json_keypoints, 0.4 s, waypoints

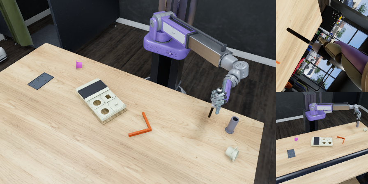R 675 483 285, 53 -81 -26, 81 57 -11, 0, tips 65 96 79, 21 44 85, 5 35 81, -11 33 77, -28 41 74. Base. Camera 1429 524 1021, -63 -33 -71, -47 88 1
{"arm": {"points": [611.4, 579.3, 315.6, 667.2, 476.9, 285.6, 683.4, 488.3, 283.5], "thumb": [65.4, 96.0, 78.8], "index": [21.3, 43.6, 85.4], "middle": [5.4, 34.8, 81.2], "ring": [-10.8, 32.8, 77.2], "little": [-28.2, 40.7, 74.3]}, "base": [0.0, 0.0, 0.000]}

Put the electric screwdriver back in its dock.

{"arm": {"points": [508.1, 683.6, 299.0, 593.4, 604.1, 268.9, 605.2, 620.1, 267.0], "thumb": [64.8, 95.3, 80.4], "index": [21.4, 42.1, 80.6], "middle": [5.4, 34.0, 75.2], "ring": [-10.7, 32.4, 72.4], "little": [-28.2, 40.3, 73.1]}}
